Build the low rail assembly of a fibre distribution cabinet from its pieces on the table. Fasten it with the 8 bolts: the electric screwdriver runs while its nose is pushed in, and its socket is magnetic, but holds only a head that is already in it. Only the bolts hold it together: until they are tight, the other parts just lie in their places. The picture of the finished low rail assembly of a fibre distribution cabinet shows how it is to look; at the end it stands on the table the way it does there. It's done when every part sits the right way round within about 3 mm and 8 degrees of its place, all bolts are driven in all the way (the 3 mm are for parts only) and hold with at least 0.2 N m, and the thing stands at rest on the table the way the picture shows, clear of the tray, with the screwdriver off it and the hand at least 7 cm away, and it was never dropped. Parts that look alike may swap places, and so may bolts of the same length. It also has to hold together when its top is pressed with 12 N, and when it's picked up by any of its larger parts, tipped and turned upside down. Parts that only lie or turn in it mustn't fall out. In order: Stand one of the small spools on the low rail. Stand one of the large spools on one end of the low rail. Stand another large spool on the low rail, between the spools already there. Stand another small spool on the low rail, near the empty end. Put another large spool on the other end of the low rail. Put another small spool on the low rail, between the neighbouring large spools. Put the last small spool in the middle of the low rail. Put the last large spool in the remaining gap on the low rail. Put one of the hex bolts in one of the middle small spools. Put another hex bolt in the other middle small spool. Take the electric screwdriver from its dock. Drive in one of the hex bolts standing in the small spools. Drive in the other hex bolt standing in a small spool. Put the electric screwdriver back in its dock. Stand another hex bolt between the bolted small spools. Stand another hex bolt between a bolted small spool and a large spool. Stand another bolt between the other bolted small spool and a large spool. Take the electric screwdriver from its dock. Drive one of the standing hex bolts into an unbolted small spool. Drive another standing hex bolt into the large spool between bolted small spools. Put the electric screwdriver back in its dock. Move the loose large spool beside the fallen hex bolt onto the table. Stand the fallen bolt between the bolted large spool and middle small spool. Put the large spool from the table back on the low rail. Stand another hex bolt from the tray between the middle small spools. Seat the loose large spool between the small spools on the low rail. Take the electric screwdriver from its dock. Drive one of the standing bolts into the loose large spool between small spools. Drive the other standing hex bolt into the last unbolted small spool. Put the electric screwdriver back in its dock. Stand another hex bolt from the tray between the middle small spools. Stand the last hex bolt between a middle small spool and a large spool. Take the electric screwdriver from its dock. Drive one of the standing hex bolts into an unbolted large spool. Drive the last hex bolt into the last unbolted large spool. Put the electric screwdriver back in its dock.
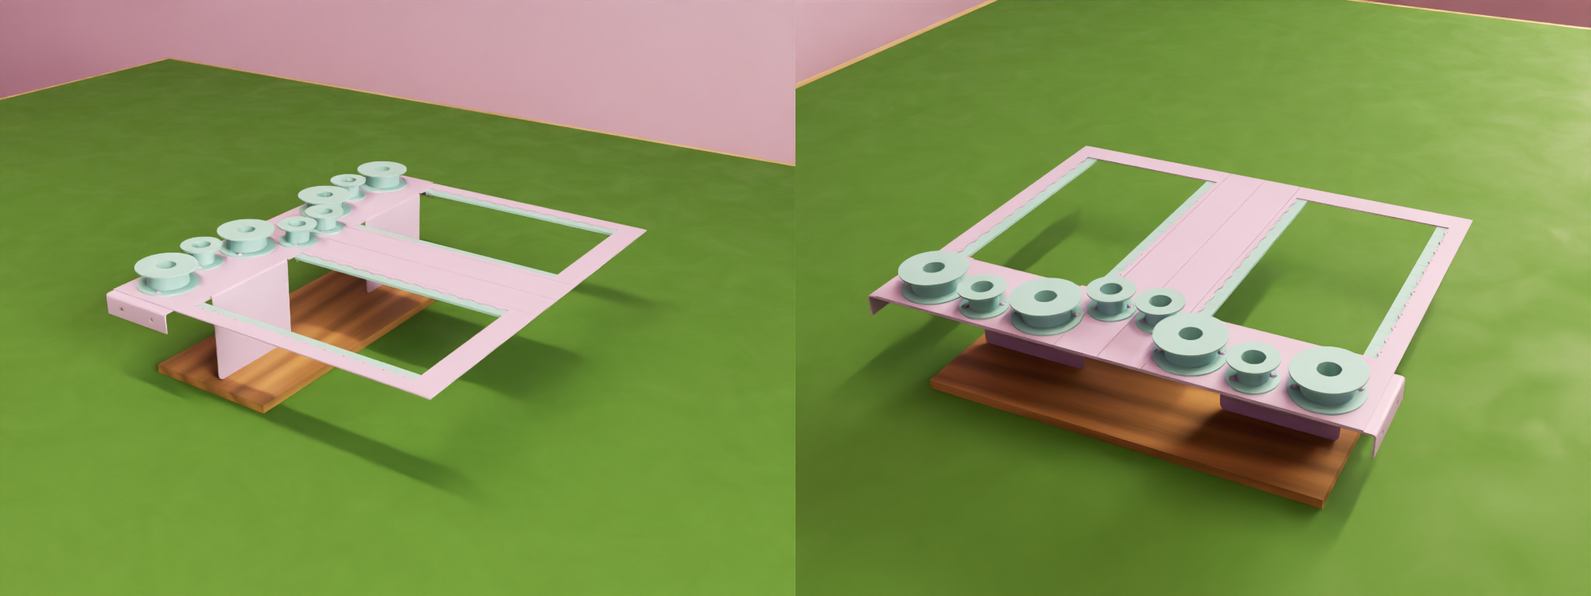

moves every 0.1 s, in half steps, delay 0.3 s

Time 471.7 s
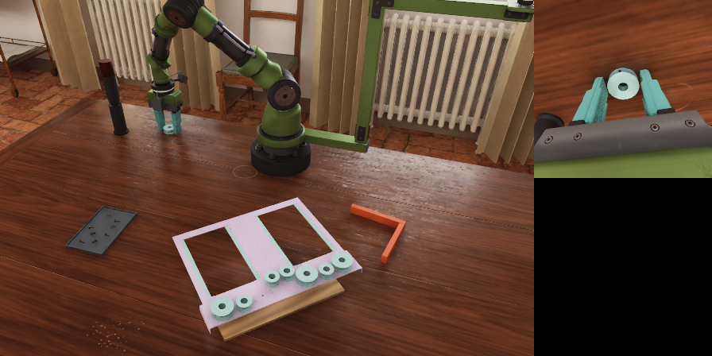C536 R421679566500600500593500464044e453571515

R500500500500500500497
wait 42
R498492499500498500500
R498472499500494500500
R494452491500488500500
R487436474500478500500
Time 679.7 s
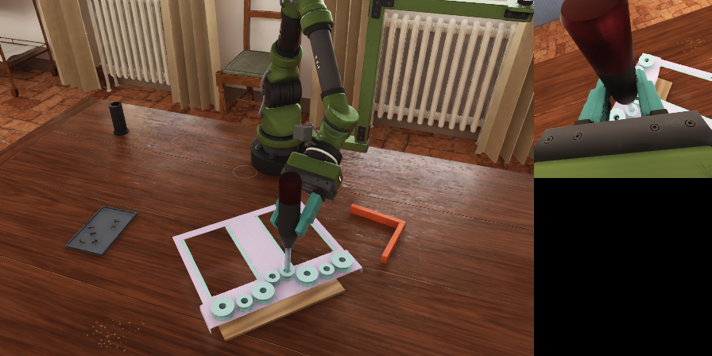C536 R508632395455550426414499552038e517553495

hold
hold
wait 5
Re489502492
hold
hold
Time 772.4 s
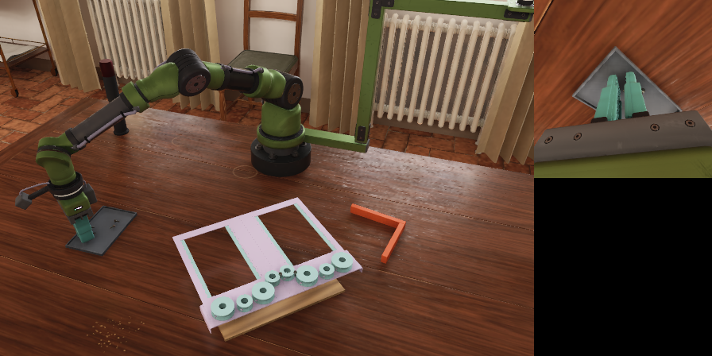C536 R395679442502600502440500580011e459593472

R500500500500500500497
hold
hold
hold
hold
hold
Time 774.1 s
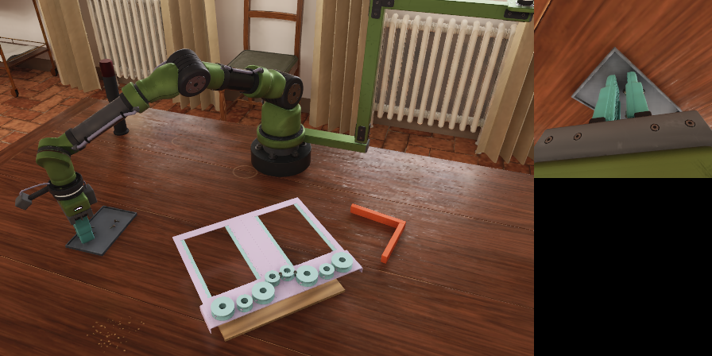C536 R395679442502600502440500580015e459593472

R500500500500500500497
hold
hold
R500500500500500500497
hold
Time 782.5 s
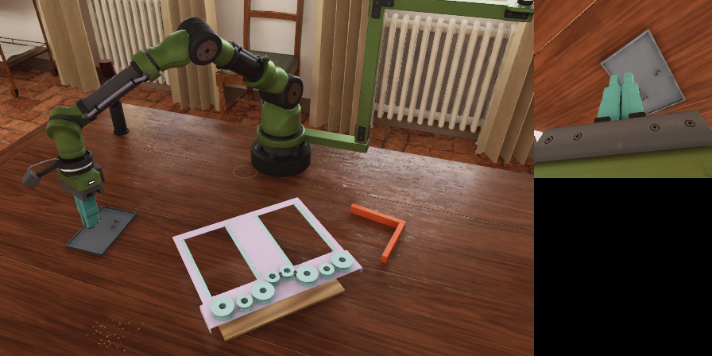C536 R405663437503599486423511563006e467576479

R596484453468460500500
R600492450468462500500
R601494449467462502500
R600496450466462500500
R600498450467462499500
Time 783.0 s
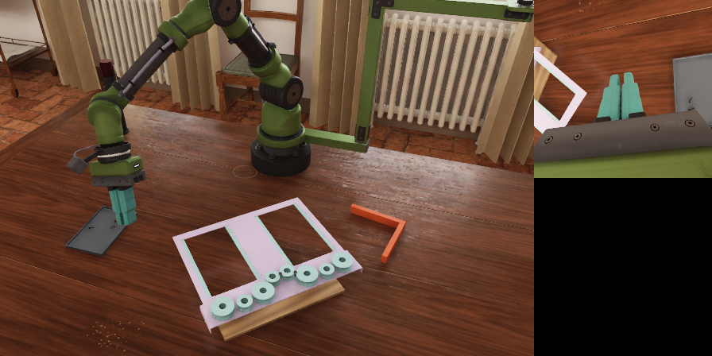C536 R430654425512591460406523523006e476563490

R602496452467462499500
R602494452466462500500
R599492452466464500500
R598492451465466498500
R598492451463466496500e466526486
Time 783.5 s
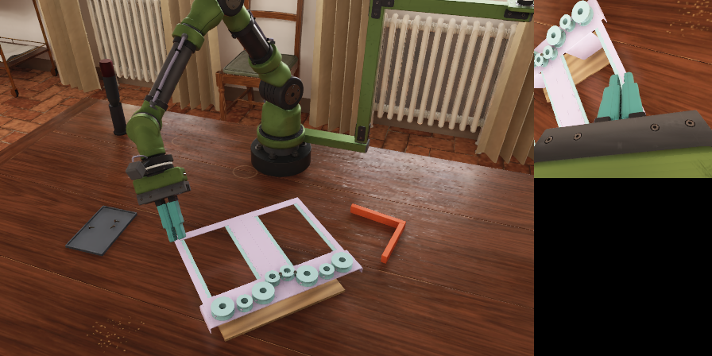C536 R459653411530575441405523481006e477561494

R596490453463468496500
R592486455466470496500
R586488457469472495500
R568500465473478496500
R549512475479484495500
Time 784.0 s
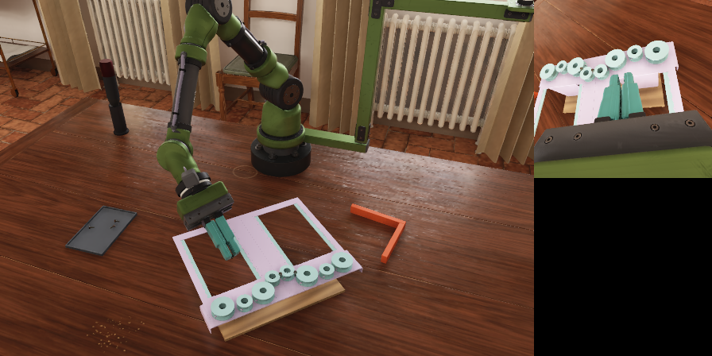C536 R484651399550555433416513448006e470566490

R526518487487490498500
R511518495493494500500
hold
hold
R499502502
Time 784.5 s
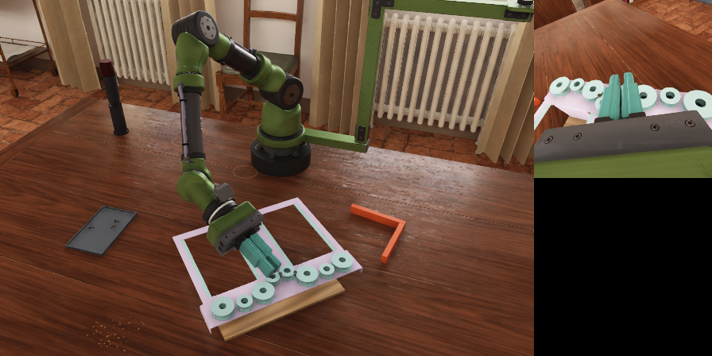C536 R503651389566536434429501429006e463576482

hold
hold
hold
hold
hold
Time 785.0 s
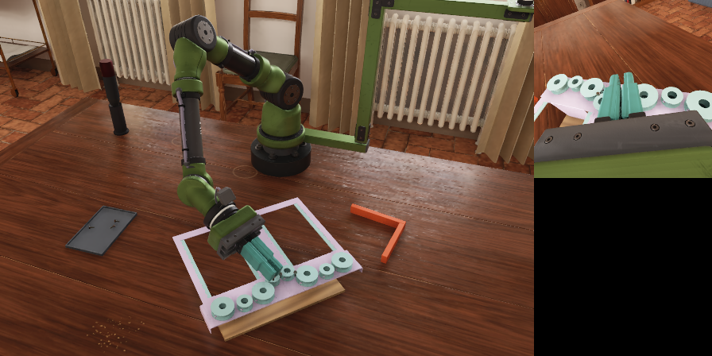C536 R503653389567535435430500428006e462578481

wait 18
R500504497
R501508496501500498500
R501508498
R500506500
R497506500
R494506501
R494506501
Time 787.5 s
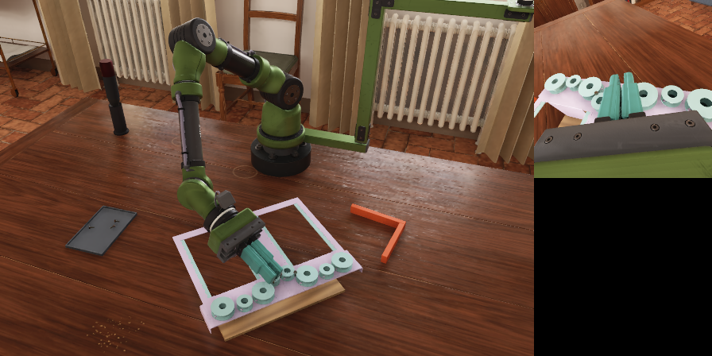C536 R503654389568535435430501428006e462579481

R496504502
R497502500
R497502500
hold
R499500502
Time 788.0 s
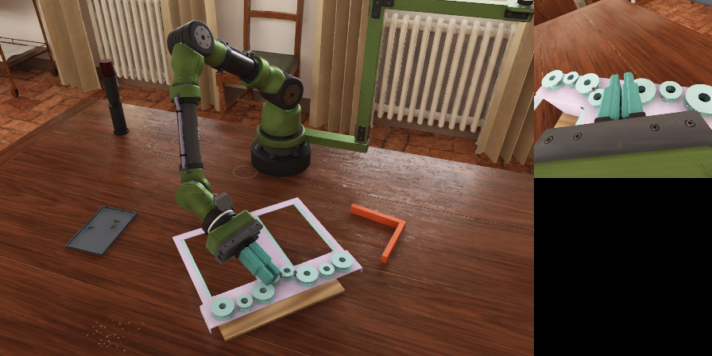C536 R502656389567535435430500428006e461580480

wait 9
R500502500
hold
hold
hold
hold
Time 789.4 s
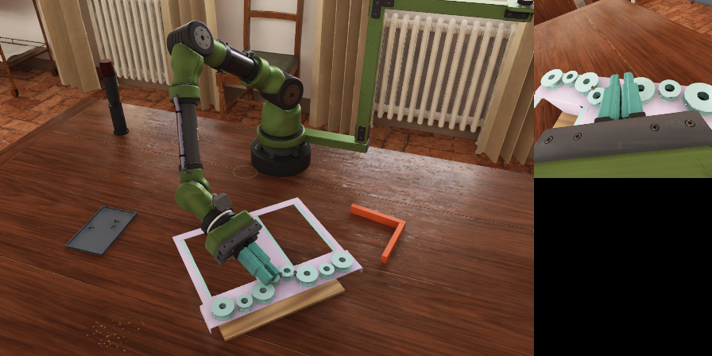C536 R502656389567535435430500428006e461580480

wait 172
R500500500500500500514
R500500500500500500505
hold
hold
R500500500500500500497
hold
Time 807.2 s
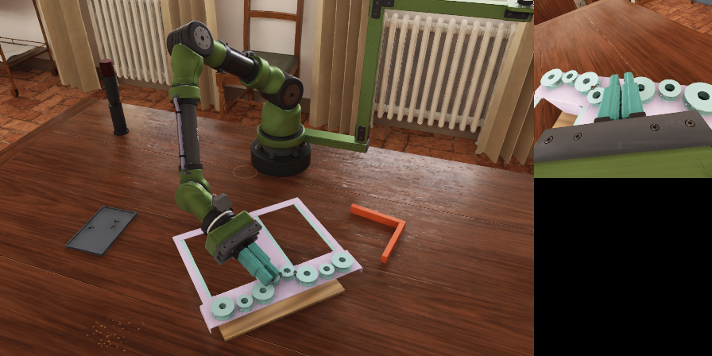C536 R502656389567535435430501428013e461580480

R500500500
R496490502
R491474503500504500497
R477468508500510500500e502474528
R456474514502516501500
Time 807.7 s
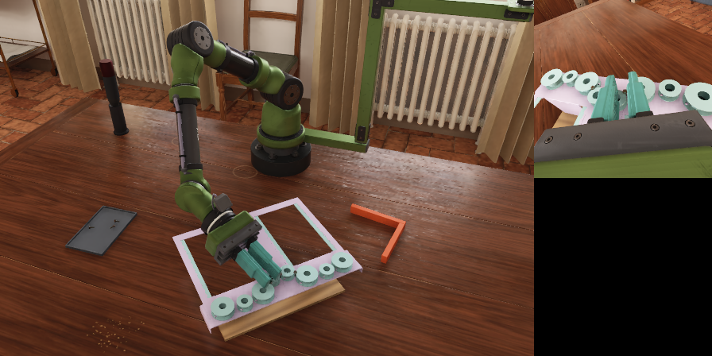C536 R502656389567535435430501428017e461580480

R432484524502522501497
R416494534502528501500
R407498542504532501500
R404496547504532501540
R404494550502532501540
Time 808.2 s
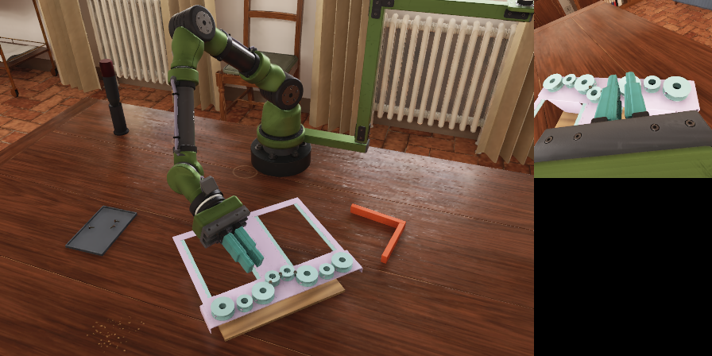C536 R494650391561535429424500435011e461574488

R403496552502534501540
R405500553504534501540
R407502552504532501540e513482526
R409502556503532500532e521482515
R412500560503534500500
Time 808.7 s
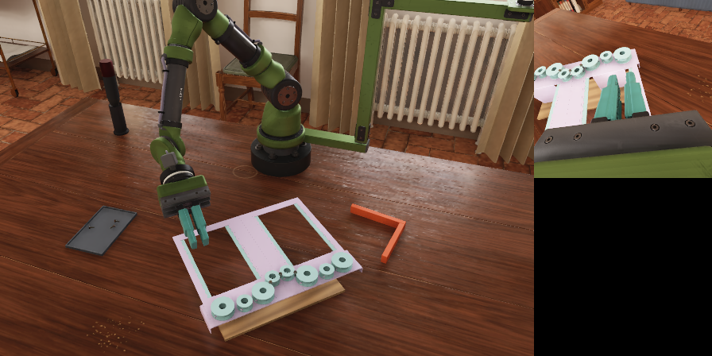C536 R468649404536538415408501461011e462566502

R414500564502534501500e520484509
R413502569502532501500
R416500571503532500500e515488513
R419498578503534500500e519488508
R424498581503534500500
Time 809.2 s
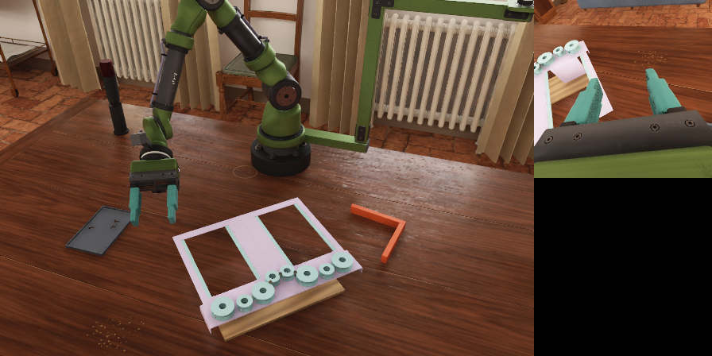C536 R443649420508541409400502493062e467561507

R426498585503534500500e514490508
R431500588504534498500
R434498588503532500500e510494507
R438498593503532500500
R445500593503534500500
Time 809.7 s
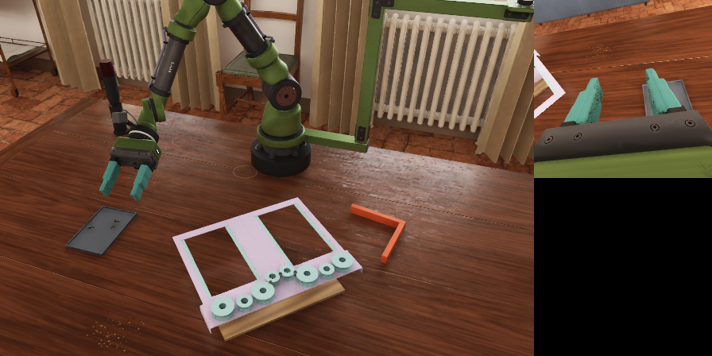C536 R418649444476543413404502528062e471559510

R451500598503534500500e508494506
R456498601503534500500
R462498603503534500500
R467500606501534498500e503498502
R472500610502534497500
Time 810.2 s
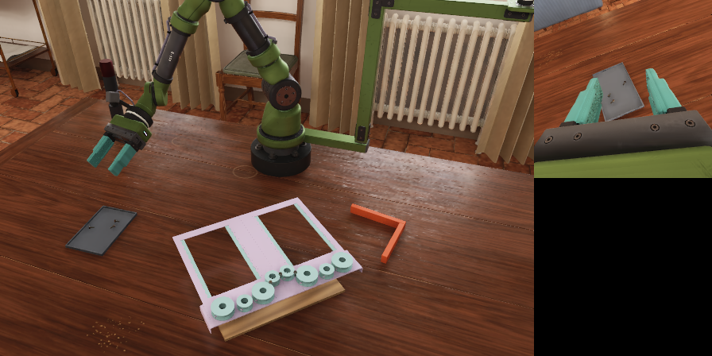C536 R402648470451546426417502556062e473557513

R477500610504532498500
R481500611503534500500e498500503
R487500610501534498500
R493500607501534498500
R501500610501534498500e497502500
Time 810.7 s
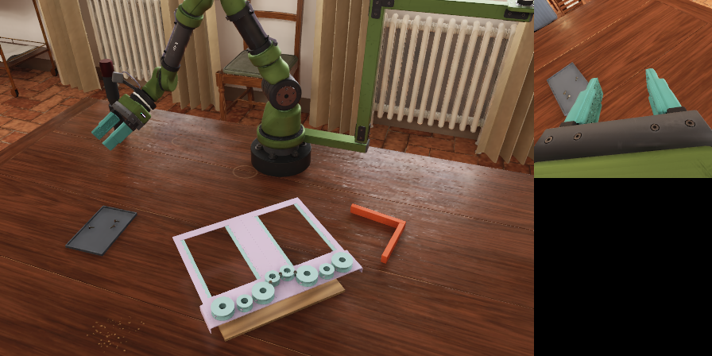C536 R393648500431548446439501579062e474556515

R505498611501534498500
R504500610503534500500e490506498
R508500611503534500500e487508498
R519498606501532498500
R519500599501530498500e487506501
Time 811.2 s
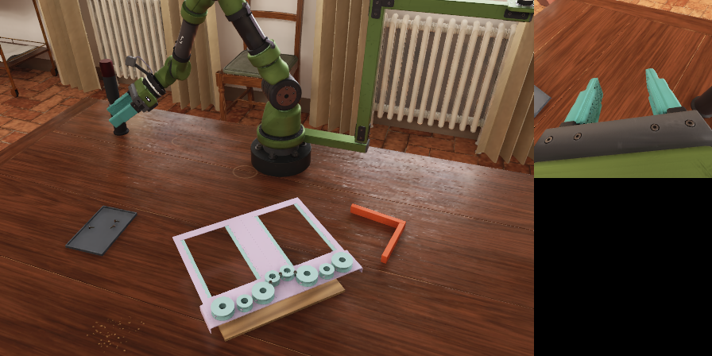C536 R392648531418550472468501595062e473557516

R512500584501528498500e478514490
R492498560501522498500
R470498540500518500500
R458500522500512500500
R455500508501506498500
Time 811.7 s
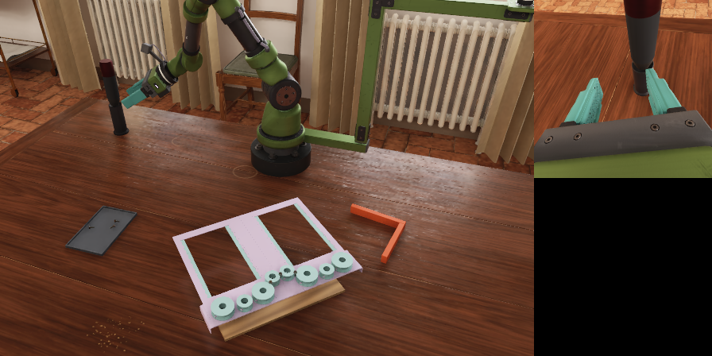C536 R396648559414551498497500600062e469559516

R462500503
R472500502
R486498502
hold
hold
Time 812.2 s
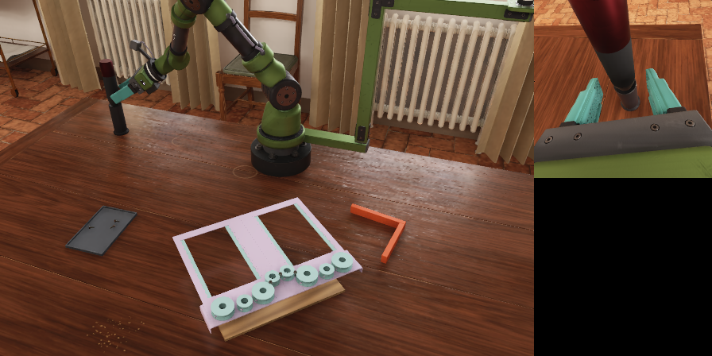C536 R386648565415552506507500600062e463563514

hold
hold
R499500502
hold
hold
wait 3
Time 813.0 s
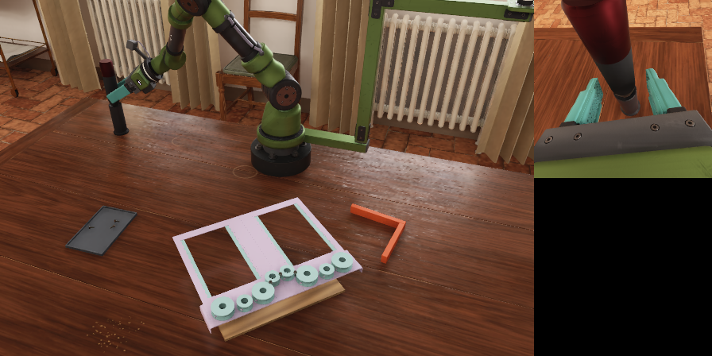C536 R384647565415552506507499600062e462564514

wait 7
R498500499
R496500499
R493500500499500502500
R493498500
R491498499
R491498499
R493500500499500502500
R496500499
hold
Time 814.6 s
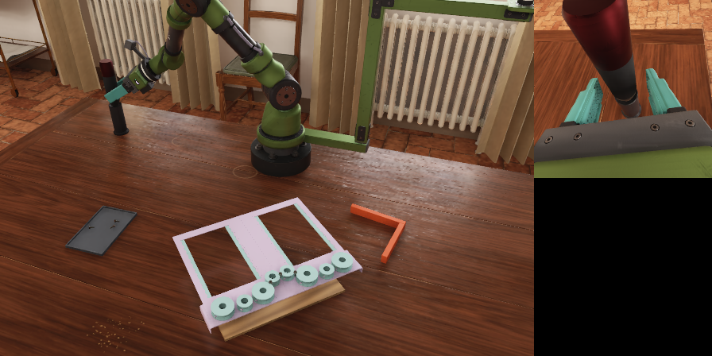C536 R382647565414551506507500600062e461564514

R500500500500500500460
R500500500500500500460
R500500500500500500460
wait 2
R500500500500500500460
R500500500500500500490
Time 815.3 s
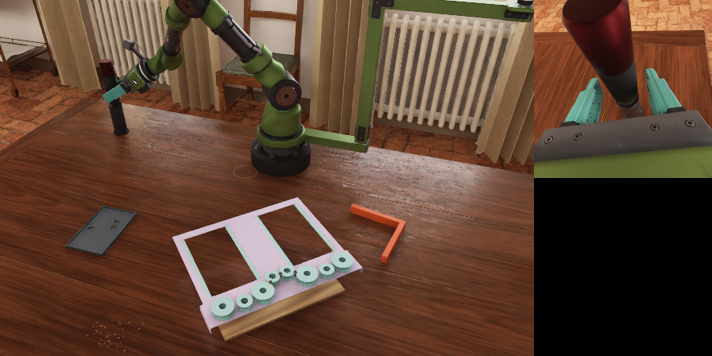C536 R381647565414551506507500600062e460565514

R500500500500500500490
R500500500500500500490
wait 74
R500484500
R500462500
R500430500
R500412503
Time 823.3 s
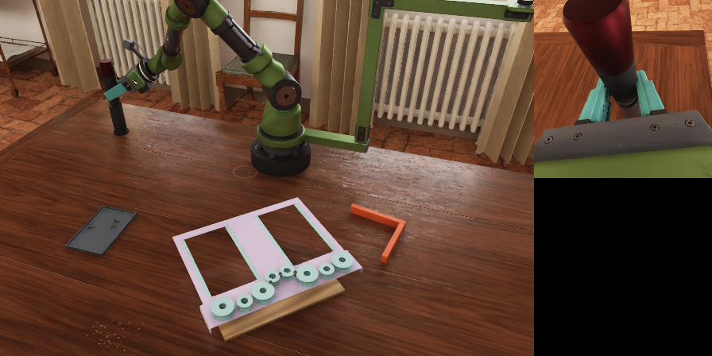C536 R381647565414551506507500600038e461565514

R502400504500498500500
R503396500502494501500
R505410486500488503500
R506430467499482502500
R508452447499480502500
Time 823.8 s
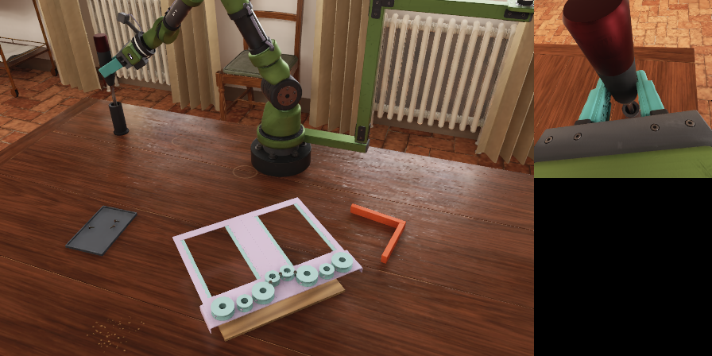C536 R381626565414551505506500600038e475556516

R510472429499478502500
R515490413500474500500
R521500400500470500500
R527502392500470500500
R531502390500470500500
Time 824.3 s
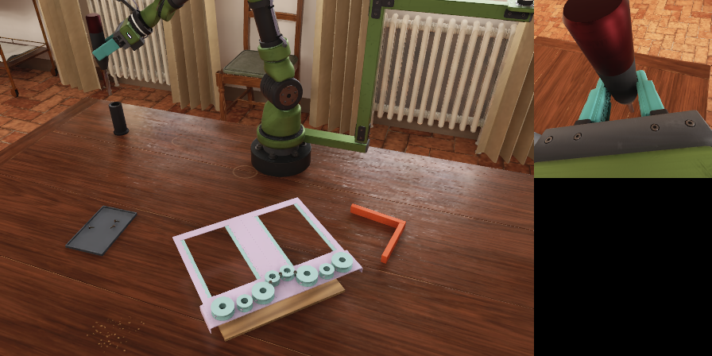C536 R383612554414550492490500600038e491550520

R535502390500468500500
R538504393500468500500
R542504395500470500500
R543500396498470499500
R545498397498468499500
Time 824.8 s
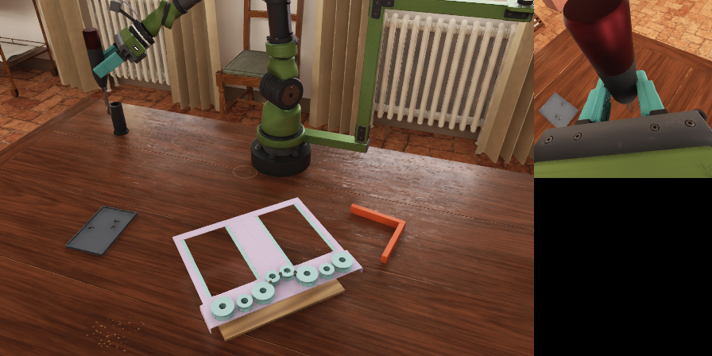C536 R392612522421551465459499591038e504548525

R547502398500468500500
R549504398499470502500
R551504399499470502500
R554504401500470500500
R556504405498470499500
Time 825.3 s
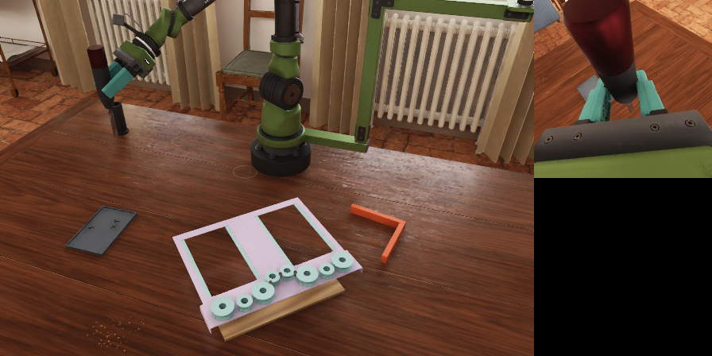C536 R404614493435551444435499576038e510548530

R558504406498470499500
R560502407500468500500
R564502408500468500500
R566504409500470500500
R569504412500470500500
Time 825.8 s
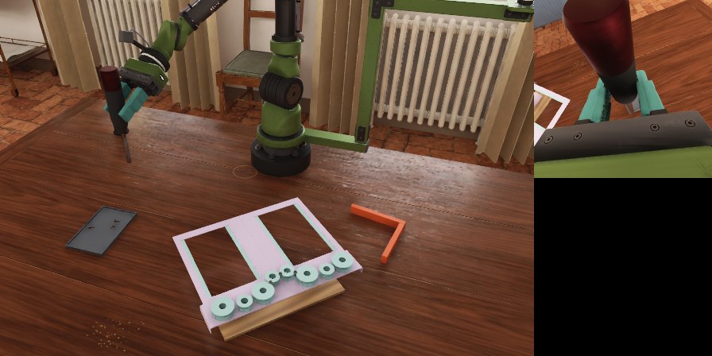C536 R420615466454551428416500554038e511548530

R569500414499470502500
R571500415498470499500
R574500415498470499500
R577502417500470500500
R580502420500470500500
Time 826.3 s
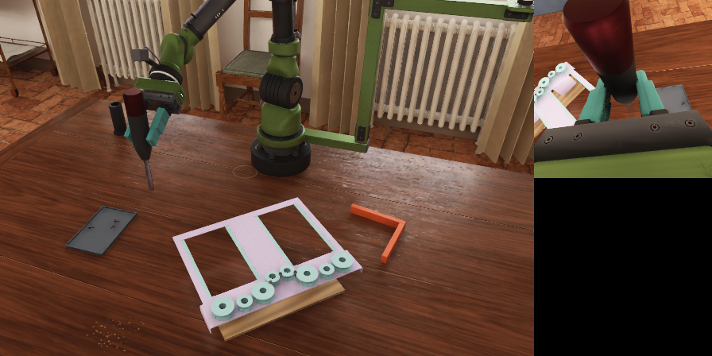C536 R438616441477551417404500527038e508548527

R580502424500470500500
R578502430497470500500
R581504432497468500500
R584504432500468500500
R584502432500470500500
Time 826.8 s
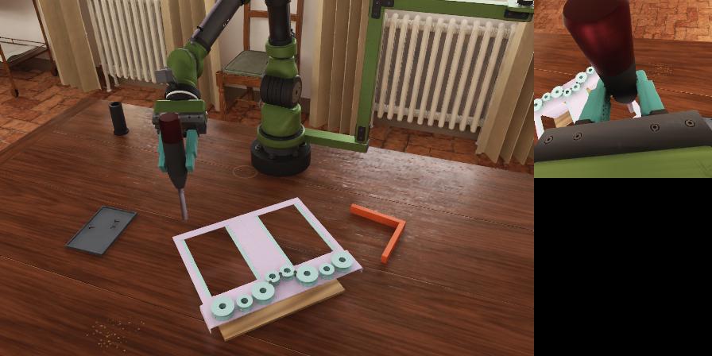C536 R460618419502552415400500498038e504548519

R583502433500470500500
R586500436498470499500
R590500441498472499500
R580504451500474500500
R564512461500478500500
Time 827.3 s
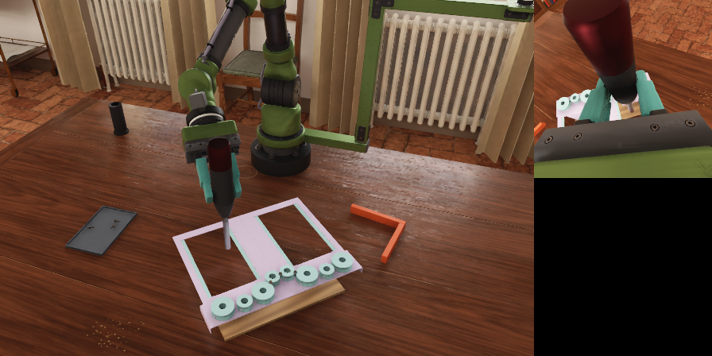C536 R484619399527552419405500468038e501550506

R542518475498484499500
R521520488498490499500
R506514495
R498508499
R499506502
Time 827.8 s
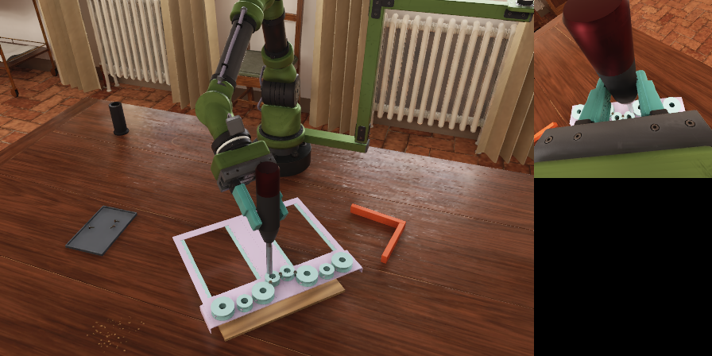C536 R502623389544552426414501449038e500553495

R499504502
R499502502
hold
hold
hold
